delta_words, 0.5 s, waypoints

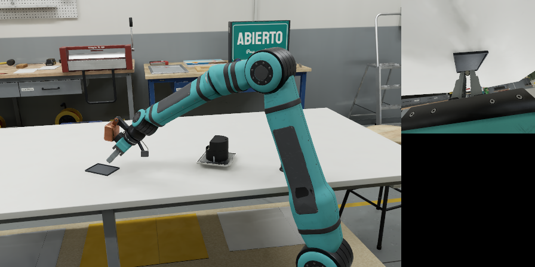R -369 556 1375, -69 71 14, -19 1 -98, 11. Camera 607, -1 32 95, 100 2 0

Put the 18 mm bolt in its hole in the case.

R right 148 up 24 away 27 tipnear 8 cw 2 tipright 30 close 11
